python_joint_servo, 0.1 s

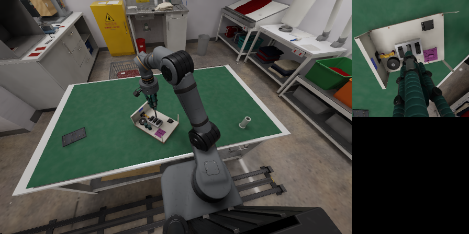R joints 6 -35 30 86 -22 76 24, 560 179 189, -1 -1 -100, -27 -96 1, 30. Torso joints 705. Base. Camera 12 153 770, 58 -13 -80, -22 -98 0
arm.servo_j([0.097, -0.614, 0.518, 1.502, -0.381, 1.331, 0.411])
arm.gripper.move(0.030)
torso.move(0.705)
base.move(0.000, 0.000, 0.000)

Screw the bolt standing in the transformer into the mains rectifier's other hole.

arm.servo_j([0.098, -0.616, 0.519, 1.505, -0.380, 1.326, 0.413])
arm.gripper.move(0.000)
